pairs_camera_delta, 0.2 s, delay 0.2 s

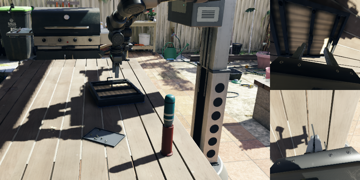R -88 -251 2081, -10 92 37, 92 -5 38, 3. L -111 -96 1478, -5 87 48, -27 -48 84, 62. Base. Camera 543, 2 -94 -34

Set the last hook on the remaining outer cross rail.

R: position x=+12 y=+33 z=-106 rotation rx=-12.6 ry=+21.0 rz=+0.1 grip=-3 | L: position x=+11 y=-9 z=+8 rotation rx=+5.7 ry=+1.7 rz=+2.5 | base forward=+0 left=+0 turn_left=+0.0
